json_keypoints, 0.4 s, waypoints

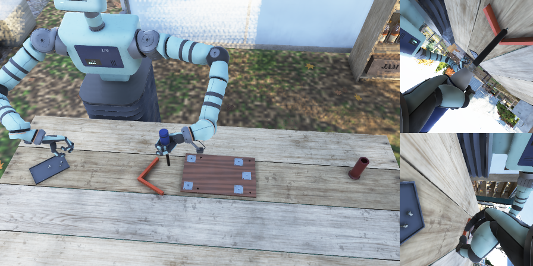R 490 -87 849, 49 50 -71, -72 70 0, 5, tips 14 27 91, 15 52 92, 6 36 62. L 555 314 985, 86 -50 -7, 51 85 11, 0, tips 31 -55 86, 17 -30 60, 5 -28 60. Base. Camera 1201 517 1905, -63 -5 -77, -7 100 0
{"right": {"points": [431.0, -146.9, 934.6, 498.9, -95.5, 849.2, 481.2, -78.1, 849.1], "thumb": [14.4, 26.6, 90.8], "index": [15.1, 51.7, 92.1], "middle": [5.6, 36.5, 61.8]}, "left": {"points": [451.9, 373.8, 994.1, 560.4, 322.1, 986.4, 550.2, 305.0, 984.2], "thumb": [30.9, -54.8, 85.5], "index": [16.8, -29.6, 59.9], "middle": [5.2, -28.3, 59.7]}, "base": [0.0, 0.0, 0.000]}

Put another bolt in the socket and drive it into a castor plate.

{"right": {"points": [473.4, -150.2, 936.8, 506.4, -126.6, 823.2, 486.8, -112.1, 823.2], "middle": [5.6, 36.5, 61.9]}, "left": {"points": [463.6, 425.5, 960.9, 576.1, 383.4, 952.9, 567.5, 365.5, 950.7], "thumb": [27.7, -61.9, 81.5], "index": [17.8, -36.6, 43.9], "middle": [5.5, -37.3, 47.7]}, "base": [0.0, -0.1, 0.000]}
